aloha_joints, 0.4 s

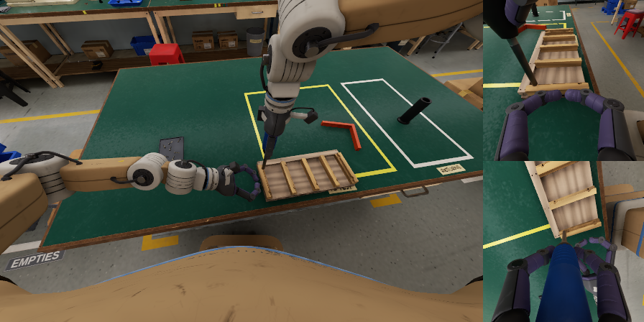R joints 120 3 -110 94 -69 25 12, 380 -75 149, 1 1 -100, -98 18 -1, 24, tips 0 -19 146, 0 22 146. L joints 57 32 -92 114 -16 -17 148, 317 -55 50, 16 -87 -47, -98 -18 0, 4, tips 0 10 130, 0 -10 131. Torso joints 419. Base. Head 0 57. Camera 98 1 515, 54 0 -84, 0 -100 0
[0.996, 0.552, -1.599, 1.997, -0.276, -0.300, 2.576, 0.03, 0.000, 0.010, 0.130, 0.000, -0.010, 0.131, 2.098, 0.044, -1.912, 1.646, -1.209, 0.440, 0.211, 0.19, 0.000, -0.019, 0.146, 0.000, 0.022, 0.146, 0.419, 0.000, 0.000, 0.000, 0.001, 0.996]

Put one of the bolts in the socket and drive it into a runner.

[0.997, 0.552, -1.599, 1.997, -0.276, -0.300, 2.577, 0.03, 0.000, 0.010, 0.130, 0.000, -0.010, 0.131, 2.090, 0.042, -1.917, 1.646, -1.206, 0.436, 0.210, 0.08, 0.000, 0.007, 0.132, 0.000, -0.018, 0.125, 0.419, 0.000, 0.000, 0.000, 0.000, 0.996]
